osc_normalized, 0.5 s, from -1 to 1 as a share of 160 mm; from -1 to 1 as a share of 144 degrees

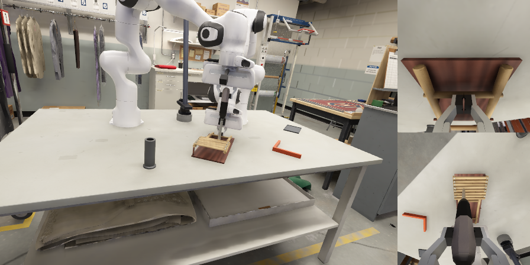R 547 -17 274, -2 1 -100, -61 -79 1, 27. L 356 92 36, 19 -15 -97, 61 79 0, 2. Camera 1293 -425 406, -87 36 -33, 35 93 10

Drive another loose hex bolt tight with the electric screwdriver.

[0.048, 0.120, -0.040, 0.000, 0.000, 0.000, 1.00, 0.000, 0.001, 0.000, 0.000, 0.000, 0.000, 0.85]
